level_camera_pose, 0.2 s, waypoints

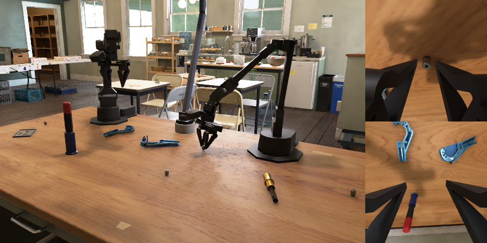R -283 186 1282, 4 100 -1, 86 -4 -51, 66. L 89 426 1191, -23 97 -12, 47 0 -88, 30. Camera 450, 0 26 96, 100 0 0
R429547571504600499586496449066 L522606548477597488547500412030

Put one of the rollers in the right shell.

R429546571 L522607548477597488547500412031
